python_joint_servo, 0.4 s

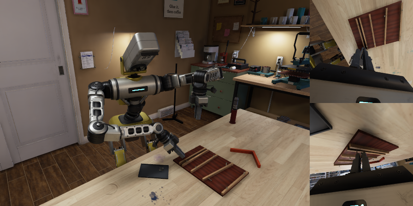R joints 69 13 -97 103 -142 49 -134, 400 138 52, 34 59 -73, -86 51 1, 6. L joints 115 55 -98 113 -72 96 -47, 387 223 258, 0 0 -100, 97 -26 0, 11. Torso joints 358. Base. Camera 1121 -346 679, -85 38 -36, 41 91 0
right.servo_j([1.211, 0.232, -1.699, 1.806, -2.476, 0.858, -2.340])
right.gripper.move(0.006)
left.servo_j([2.012, 0.967, -1.708, 1.976, -1.254, 1.681, -0.821])
left.gripper.move(0.011)
torso.move(0.358)
base.move(0.000, 0.000, 0.000)

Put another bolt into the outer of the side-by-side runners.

right.servo_j([1.202, 0.218, -1.713, 1.802, -2.530, 0.881, -2.328])
right.gripper.move(0.000)
